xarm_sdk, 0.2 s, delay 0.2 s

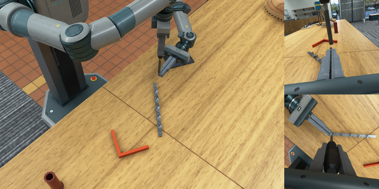R 589 110 267, 0 0 -100, 62 -78 0, 28. L 590 130 103, 9 -99 -12, -100 -9 1, 2. Base. Camera 1058 -569 1020, -39 47 -79, 76 65 0
right.set_servo_cartesian([589.0, 110.3, 267.4, -179.9, 0.1, 38.3])
right.set_gripper_position(186)
left.set_servo_cartesian([590.1, 129.7, 102.7, 176.2, -82.9, -81.1])
left.set_gripper_position(10)
base.move(0.0, 0.0, 0.0)

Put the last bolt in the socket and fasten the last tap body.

right.set_servo_cartesian([588.9, 110.3, 268.4, -179.9, 0.1, 38.3])
right.set_gripper_position(129)
left.set_servo_cartesian([587.0, 122.8, 107.3, 178.3, -83.5, -83.2])
left.set_gripper_position(1)
base.move(0.1, 0.0, 0.0)
